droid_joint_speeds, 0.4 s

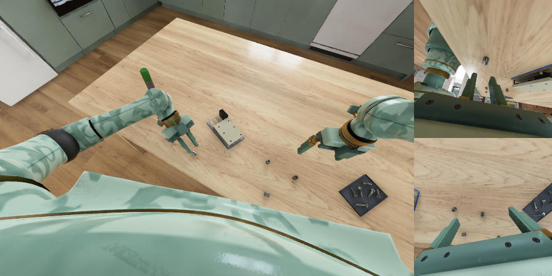R joints 87 71 -103 122 101 -88 80, 373 -320 141, 0 0 -100, 0 -100 0, 110. L joints 36 39 -53 98 118 -95 126, 346 116 63, -37 -57 -73, 85 -53 -1, 28. Torso joints 346. Base. Camera 125 12 602, 45 9 -89, 19 -98 0

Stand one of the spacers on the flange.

[0.00, 0.00, 0.00, 0.00, 0.00, 0.00, 0.00, 0.00, -0.14, -0.06, 0.05, -0.19, -0.05, 0.14, -0.20, 0.75, 0.001, 0.000, 0.000, 0.000]
